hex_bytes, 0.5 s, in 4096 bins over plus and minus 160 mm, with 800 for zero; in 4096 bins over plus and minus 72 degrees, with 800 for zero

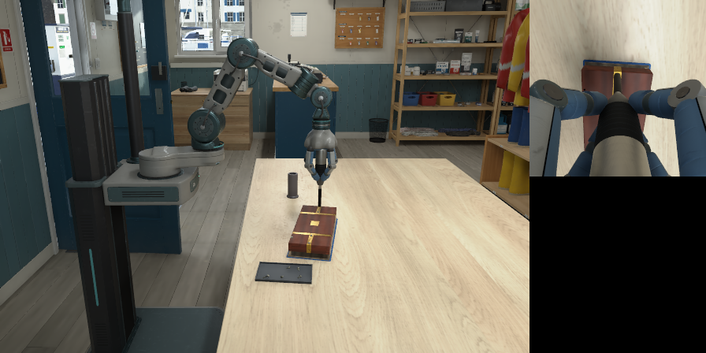R 183 454 1467, 0 100 -5, 59 -5 -80, 24, tips 0 -27 155, 28 0 156, 0 16 156, -15 0 156. Base. Camera 1374, 0 30 95, 100 1 0

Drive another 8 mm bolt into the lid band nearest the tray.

8027FD848800800800F1A800800800800800800800800800800800800800800800
